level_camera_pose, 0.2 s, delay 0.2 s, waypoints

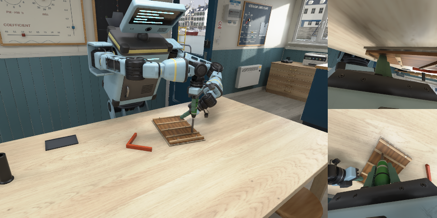R 177 389 1006, 0 100 0, -43 0 -90, 30. L 136 531 1208, -76 63 13, -18 0 -98, 0. Base. Camera 1321, 1 37 93, 100 -3 0
R544597502500600500457500410030 L534633552424563513482500402000 B500500500

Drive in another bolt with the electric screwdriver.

R544598501500600500457500410000 L534634552424564514482500402000
